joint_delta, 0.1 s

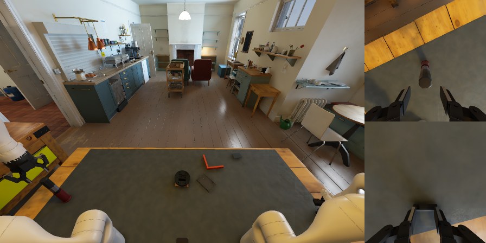R joints -88 44 -20 102 22 38 128, 183 -778 38, 0 0 -100, 96 -30 0, 35. L joints -104 52 -93 85 52 95 132, 271 731 276, 0 0 -100, 91 -42 0, 57. Camera -72 0 843, 82 0 -58, 0 -100 0

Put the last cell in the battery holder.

R506496501513500492492499
